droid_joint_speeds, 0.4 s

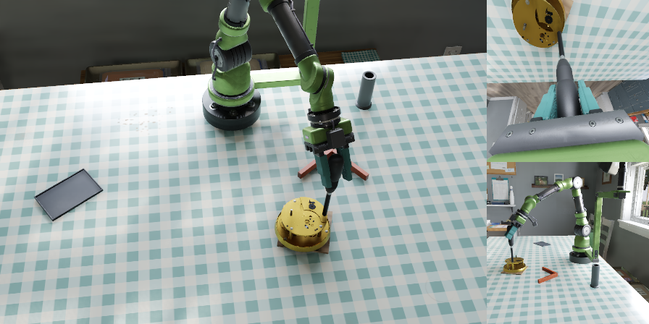R joints -28 10 -5 107 -16 32 5, 459 186 983, 56 16 -82, -28 96 0, 39. Camera 1229 -98 1974, -64 7 -76, 11 99 0

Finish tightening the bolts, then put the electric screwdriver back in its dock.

[0.00, 0.02, 0.00, 0.02, 0.01, -0.05, 0.02, 0.69]
